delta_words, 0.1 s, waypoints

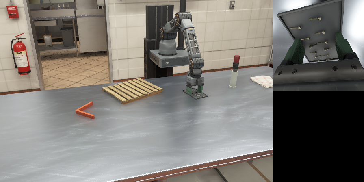R 362 622 1420, 1 100 -2, 92 0 39, 72. Base. Camera 638, -1 40 92, 100 2 0

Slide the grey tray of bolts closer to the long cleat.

R left 6 down 3 away 12 tipaway 1 ccw 1 open 9 B501500500
